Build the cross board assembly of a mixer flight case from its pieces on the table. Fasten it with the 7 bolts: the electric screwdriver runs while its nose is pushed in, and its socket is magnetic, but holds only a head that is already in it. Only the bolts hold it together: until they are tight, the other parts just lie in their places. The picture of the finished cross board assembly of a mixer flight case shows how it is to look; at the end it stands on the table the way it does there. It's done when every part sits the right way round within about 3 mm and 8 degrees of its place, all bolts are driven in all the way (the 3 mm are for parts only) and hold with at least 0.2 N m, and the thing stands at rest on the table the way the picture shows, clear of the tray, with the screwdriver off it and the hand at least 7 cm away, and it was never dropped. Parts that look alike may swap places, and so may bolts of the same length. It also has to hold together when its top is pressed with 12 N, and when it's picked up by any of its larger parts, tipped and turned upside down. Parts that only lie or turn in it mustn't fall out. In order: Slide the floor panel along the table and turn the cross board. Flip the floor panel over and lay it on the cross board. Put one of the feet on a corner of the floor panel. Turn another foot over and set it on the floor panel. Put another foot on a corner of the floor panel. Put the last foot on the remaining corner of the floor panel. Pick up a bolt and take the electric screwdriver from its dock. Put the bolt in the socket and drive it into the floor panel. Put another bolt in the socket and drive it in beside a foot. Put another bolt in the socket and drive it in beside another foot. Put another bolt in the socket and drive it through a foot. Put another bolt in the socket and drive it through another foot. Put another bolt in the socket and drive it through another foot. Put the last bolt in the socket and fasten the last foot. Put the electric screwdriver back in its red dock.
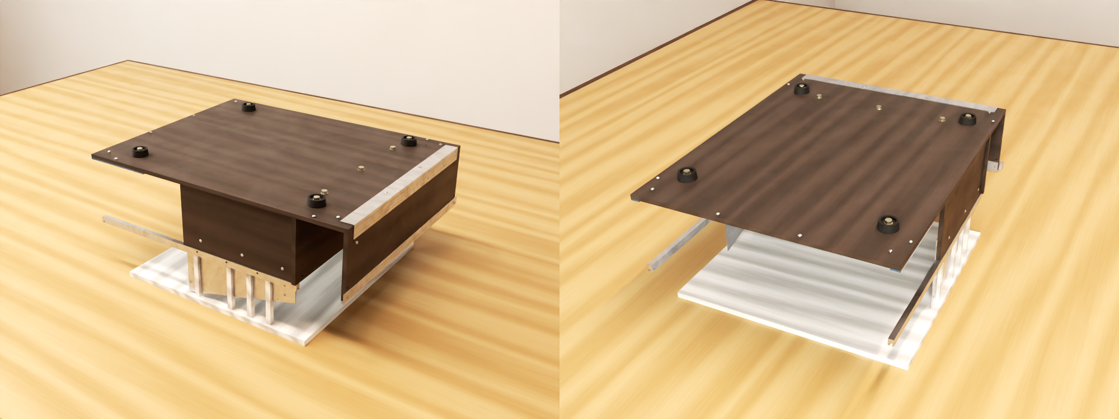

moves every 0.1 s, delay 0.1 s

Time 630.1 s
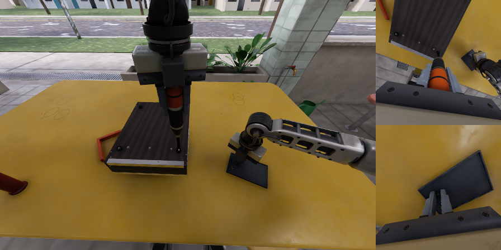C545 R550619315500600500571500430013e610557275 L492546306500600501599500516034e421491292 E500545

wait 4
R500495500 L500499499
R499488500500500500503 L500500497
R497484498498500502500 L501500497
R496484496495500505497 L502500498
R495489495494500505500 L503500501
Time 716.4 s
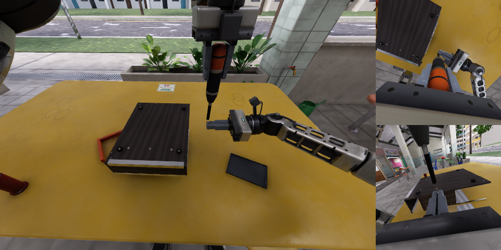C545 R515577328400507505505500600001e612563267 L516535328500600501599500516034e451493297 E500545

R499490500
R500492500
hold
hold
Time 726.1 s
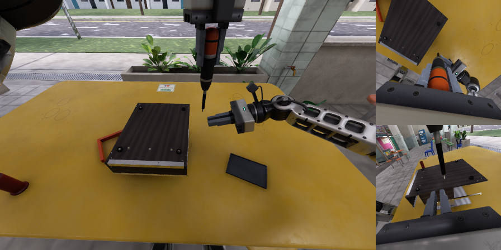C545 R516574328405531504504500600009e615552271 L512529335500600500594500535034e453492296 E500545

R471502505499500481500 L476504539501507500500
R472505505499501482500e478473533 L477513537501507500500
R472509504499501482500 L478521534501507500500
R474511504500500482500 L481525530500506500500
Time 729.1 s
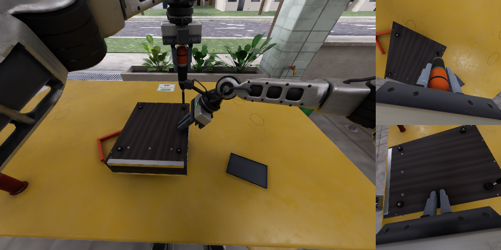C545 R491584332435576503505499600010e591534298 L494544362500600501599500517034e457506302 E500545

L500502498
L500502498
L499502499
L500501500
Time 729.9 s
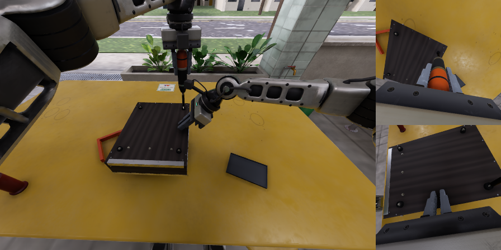C545 R491584332435576503505499600009e591534298 L494547361500600501599499517034e454506302 E500545

L500501500
L500501500
L500502500
L500502500
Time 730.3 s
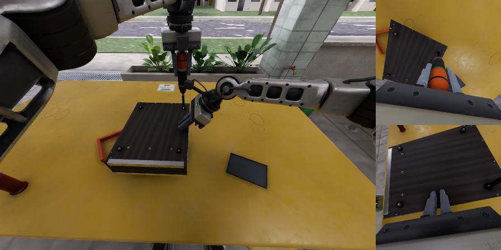C545 R491584332435576503505499600009e591534298 L494548361500600501599499517034e453506302 E500545

L500502500
R500500500 L500499500
hold
hold
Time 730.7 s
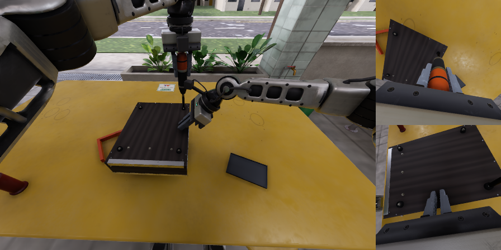C545 R491584332435576503505499600009e591534298 L494548361500600501599499517034e453506302 E500545

L500499500
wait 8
L498500499
hold
L499500498
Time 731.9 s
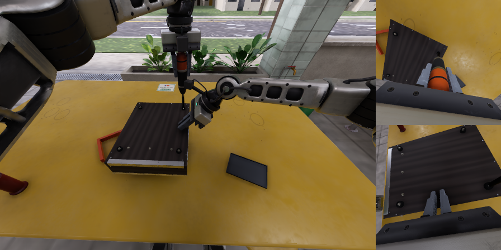C545 R491584332435576503505499600009e591534298 L494548361500600501599499517034e452506302 E500545

hold
L502499499
L502499500
L502499501
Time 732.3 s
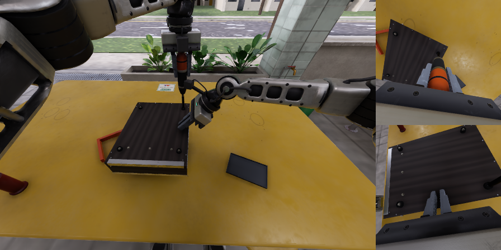C545 R491584332435576503505500600009e591534298 L494548361500600502599500517034e452506302 E500545

L500499502
L499499502
L498499500500500500500
L498499499
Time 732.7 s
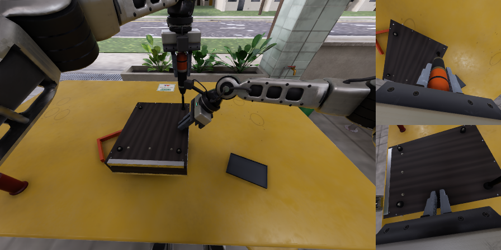C545 R491584332435576503505499600009e591534298 L494548362500600501599500517034e454506302 E500545

L499499498
hold
hold
L500499499
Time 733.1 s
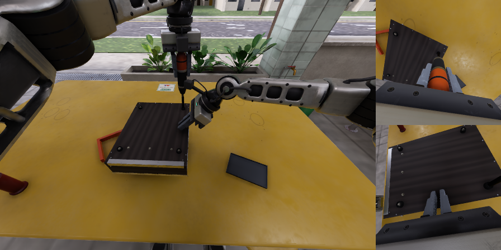C545 R491584332435576503505500600009e591534298 L494548361500600501599500517034e452506302 E500545

L500499500
L500500500
L500502500
L499503500
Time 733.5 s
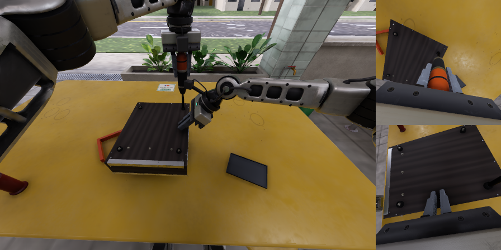C545 R491584332435576503505499600009e591534298 L494548361500600501599500517034e453506302 E500545

L499504500
L500504499
L500504499
L500504500
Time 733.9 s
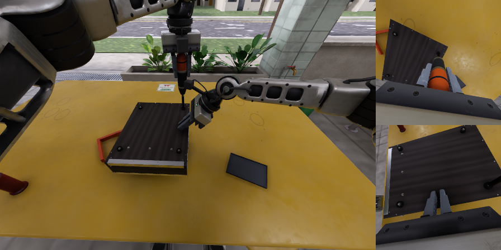C545 R491584332435576503505499600009e591534298 L494549361500600502599500517034e452506303 E500545

hold
L500504501
L499504501
hold
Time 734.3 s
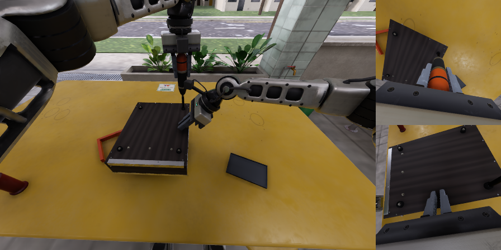C545 R491584332435576503505499600009e591534298 L494549361500600501599500517034e452506303 E500545

L500503500
L500503500
hold
hold
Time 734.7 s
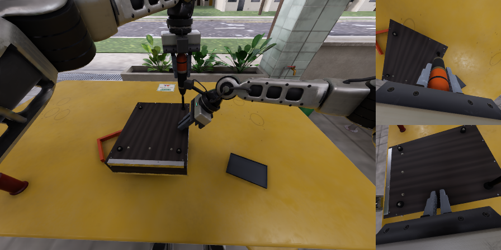C545 R491584332435576503505499600009e591534298 L494549361500600501599500517034e452506303 E500545

hold
hold
L500504500
hold
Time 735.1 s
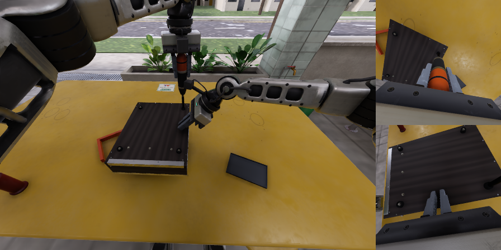C545 R491584332435576503505499600009e591534298 L494549361500600501599500517034e452506303 E500545

hold
hold
hold
hold
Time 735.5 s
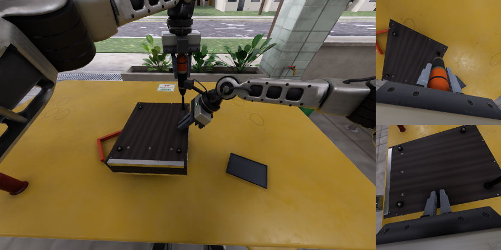C545 R491584332435576503505499600009e591534298 L494549361500600501599500517034e452506303 E500545

hold
hold
L499504500
hold
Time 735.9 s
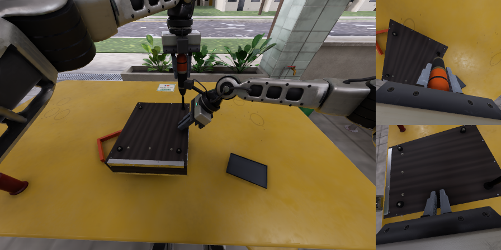C545 R491584332435576503505499600009e591534298 L494549361500600501599500517034e452506303 E500545

hold
L500504500
hold
hold
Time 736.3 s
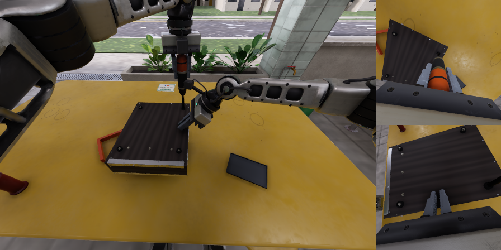C545 R491584332435576503505499600009e591534298 L494550361500600501599500517034e452506303 E500545

L500504500
hold
hold
hold
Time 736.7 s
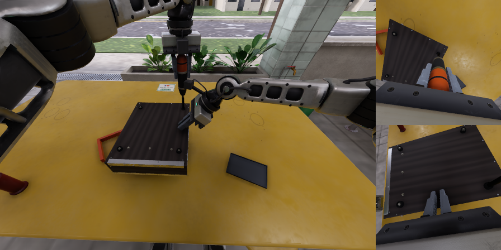C545 R491584332435576503505499600009e591534298 L494550361500600501599500517034e452507303 E500545

hold
L500504500
hold
hold
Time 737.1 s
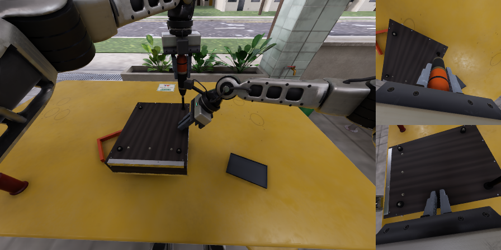C545 R491584332435576503505499600009e591534298 L494550361500600501599500517034e452507303 E500545

hold
hold
hold
hold
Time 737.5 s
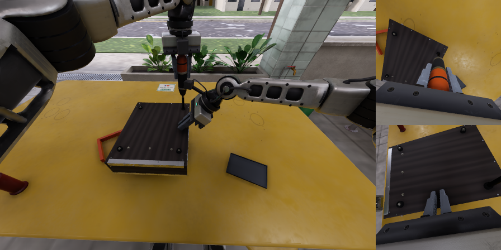C545 R491584332435576503505499600009e591534298 L494550361500600501599500517034e452507303 E500545

hold
L500503500499501500500
L500504499
hold
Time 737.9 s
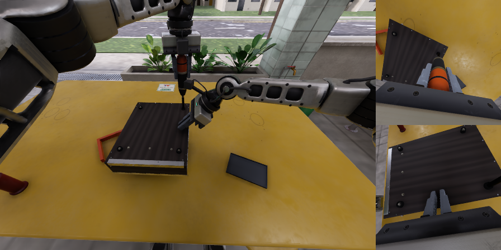C545 R491584332435576503505499600009e591534298 L494550361500600501599500517034e452507303 E500545

hold
hold
hold
hold
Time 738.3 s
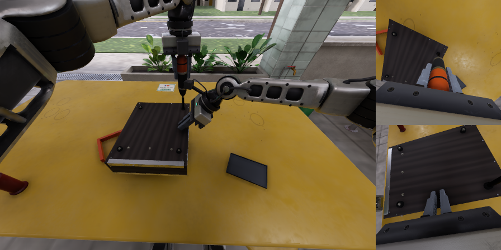C545 R491584332435576503505499600009e591534298 L494550361500600502599500516034e452507303 E500545

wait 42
L500502500
L500499500499499500500
L500496499499498500500
L500494499499496500500
L499489499500494500500
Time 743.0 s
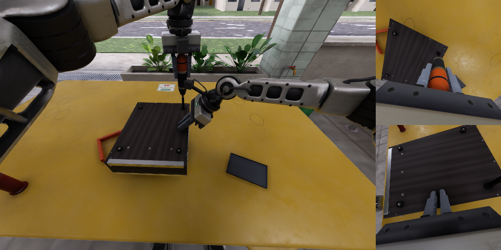C545 R491584332435576503505500600009e591534298 L494549361500600501598500518034e452506302 E500545

L496478499500495500500
R501498500 L488474501500496500500
R506493500 L471480505499494500500
R513488500500500499500 L456488508499490500500
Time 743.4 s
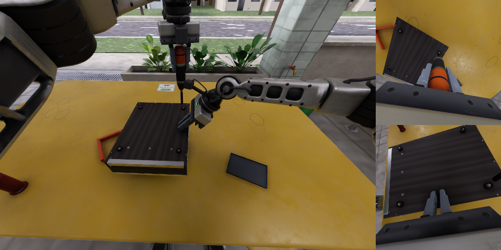C545 R492584332435576503505500600009e591534298 L492542361500600501597500525034e454504301 E500545

R522485499501500496500 L449492508499489499500
R532484498501499493500 L449491505499489499500
R543484497501498488500 L448490502499489500500
R551486496501498485500 L448490500499488500500
